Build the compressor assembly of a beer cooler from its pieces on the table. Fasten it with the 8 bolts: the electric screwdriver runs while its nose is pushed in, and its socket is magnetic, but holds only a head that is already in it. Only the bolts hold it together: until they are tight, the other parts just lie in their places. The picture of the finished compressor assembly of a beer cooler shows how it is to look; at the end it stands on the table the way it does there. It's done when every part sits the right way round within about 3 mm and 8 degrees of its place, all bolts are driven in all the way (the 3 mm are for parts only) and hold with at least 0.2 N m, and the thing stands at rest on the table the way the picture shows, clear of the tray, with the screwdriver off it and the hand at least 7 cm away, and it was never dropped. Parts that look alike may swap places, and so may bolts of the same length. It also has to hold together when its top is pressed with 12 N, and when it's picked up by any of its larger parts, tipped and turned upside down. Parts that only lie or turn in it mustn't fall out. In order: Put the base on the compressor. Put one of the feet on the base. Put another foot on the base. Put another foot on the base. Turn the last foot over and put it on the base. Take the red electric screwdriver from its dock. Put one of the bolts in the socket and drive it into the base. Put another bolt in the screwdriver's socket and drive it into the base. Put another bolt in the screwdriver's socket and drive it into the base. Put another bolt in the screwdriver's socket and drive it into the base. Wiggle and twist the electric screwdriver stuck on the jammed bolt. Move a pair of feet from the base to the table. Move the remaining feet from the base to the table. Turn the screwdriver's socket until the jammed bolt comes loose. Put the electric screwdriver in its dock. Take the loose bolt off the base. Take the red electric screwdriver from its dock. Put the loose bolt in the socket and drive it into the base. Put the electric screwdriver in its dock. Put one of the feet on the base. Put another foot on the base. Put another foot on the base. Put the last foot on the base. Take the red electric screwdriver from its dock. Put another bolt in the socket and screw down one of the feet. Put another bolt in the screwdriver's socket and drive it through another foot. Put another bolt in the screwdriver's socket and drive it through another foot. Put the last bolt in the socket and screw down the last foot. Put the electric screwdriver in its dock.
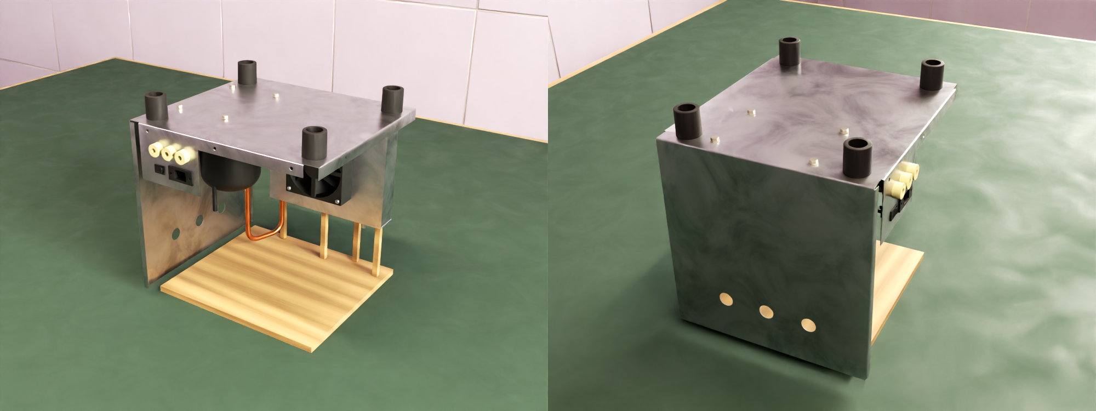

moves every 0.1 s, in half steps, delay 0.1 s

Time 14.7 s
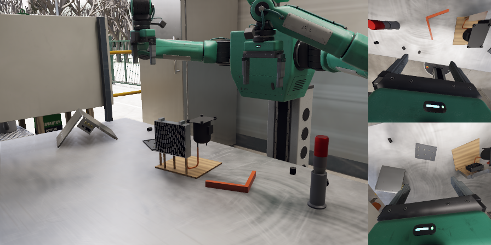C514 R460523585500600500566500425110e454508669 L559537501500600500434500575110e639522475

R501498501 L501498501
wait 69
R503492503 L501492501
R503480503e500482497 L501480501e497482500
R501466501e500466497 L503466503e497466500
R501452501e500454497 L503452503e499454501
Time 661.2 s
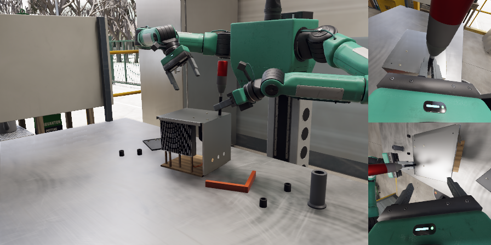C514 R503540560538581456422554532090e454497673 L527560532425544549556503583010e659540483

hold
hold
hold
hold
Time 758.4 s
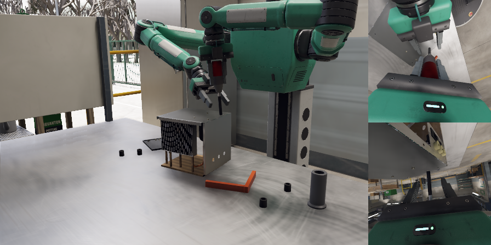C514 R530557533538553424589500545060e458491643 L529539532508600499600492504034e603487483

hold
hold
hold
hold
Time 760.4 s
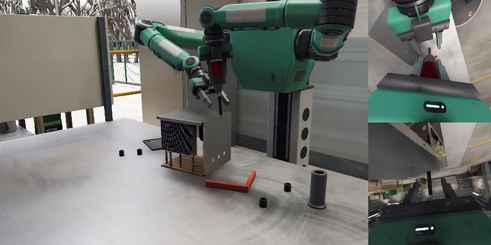C514 R530557533538553424589500545060e458491643 L529539532508600499600492504034e603487483

hold
hold
hold
hold
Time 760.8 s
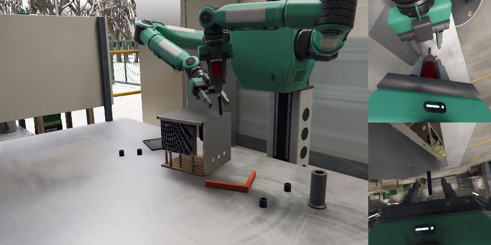C514 R530557533538553424589500545060e458491643 L529539532508600499600492504033e603487483

hold
hold
hold
hold
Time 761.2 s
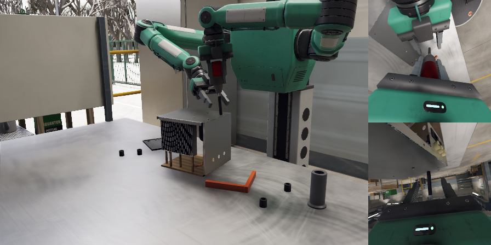C514 R530557533538553424589500545060e458491643 L529539532509600499600491504034e603487483

hold
hold
hold
hold
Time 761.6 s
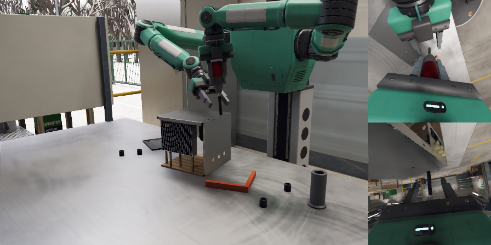C514 R530557533538553424589500545060e458491643 L529539532508600499600492504034e603487483

hold
hold
hold
hold
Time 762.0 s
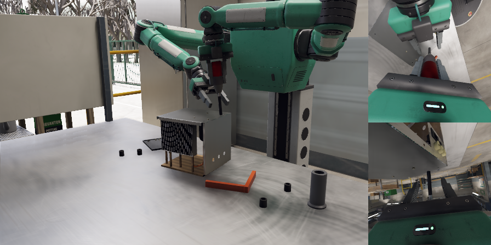C514 R530557533538553424589500545060e458491643 L529539532508600499600492504034e603487483

hold
hold
hold
hold
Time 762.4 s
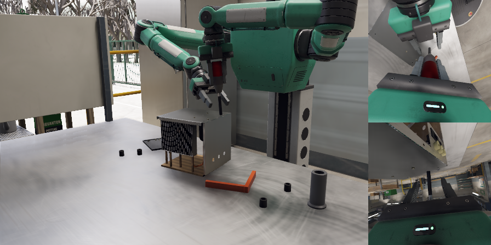C514 R530557533538553424589500545060e458491643 L529539532508600499600492504034e603487483

hold
hold
hold
hold
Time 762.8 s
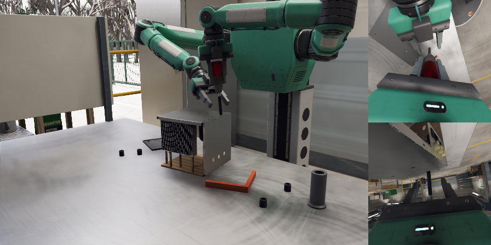C514 R530557533538553424589500545060e458491643 L529539532508600499600492504034e603487483

hold
hold
hold
hold
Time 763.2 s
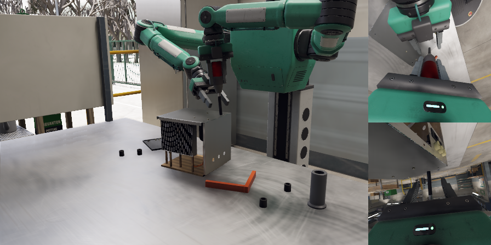C514 R530557533538553424589500545060e458491643 L529539532508600499600492504034e603487483

hold
hold
hold
hold
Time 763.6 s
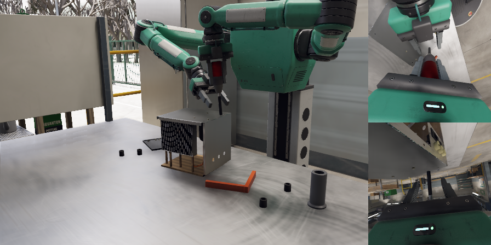C514 R530557533538553424589500545060e458491643 L529539532508600498600492504034e603487483

hold
hold
hold
hold
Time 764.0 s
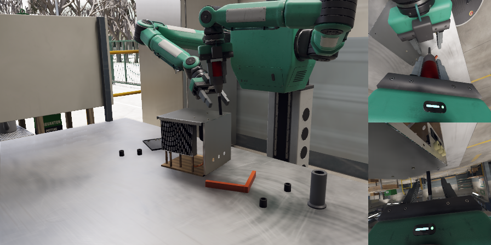C514 R530557533538553424589500545060e458491643 L529539532508600498600492504034e603486483

hold
hold
hold
hold
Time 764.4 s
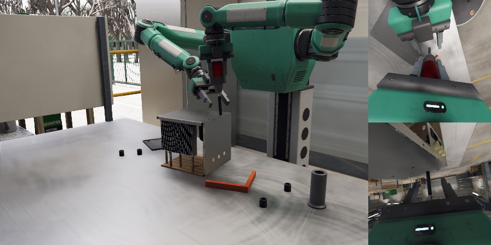C514 R530557533538553424589500545060e458491643 L529538532507600497600493504034e603486483

hold
hold
hold
hold
